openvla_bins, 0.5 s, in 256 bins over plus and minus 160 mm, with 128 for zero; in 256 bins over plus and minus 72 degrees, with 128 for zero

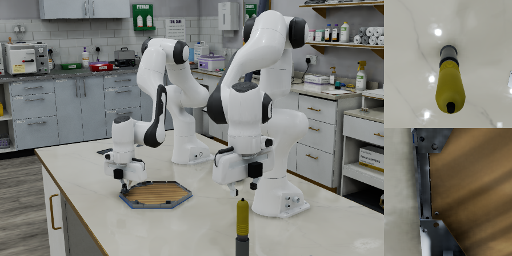R -272 237 1877, 2 97 23, 85 11 -52, 7. L 143 164 1244, 2 97 23, 80 -16 58, 60. Camera 707, -2 -97 -23

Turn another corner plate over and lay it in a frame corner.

128 135 129 128 128 128 0 128 128 128 128 128 128 193
